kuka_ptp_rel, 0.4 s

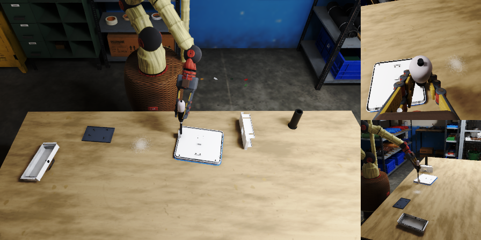R joints -38 -51 87 88 -50 42 88, 480 173 927, 61 -18 -77, -27 -96 2, 29. Torso joints 113. Base. Camera 1373 171 1893, -66 0 -75, 0 100 0

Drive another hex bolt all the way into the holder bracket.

PTP_REL {A1 0.00, A2 -0.03, A3 -0.11, A4 0.04, A5 0.07, A6 0.06, A7 -0.09}
GRIP(0.1)
SET_torso({t1 -0.9})
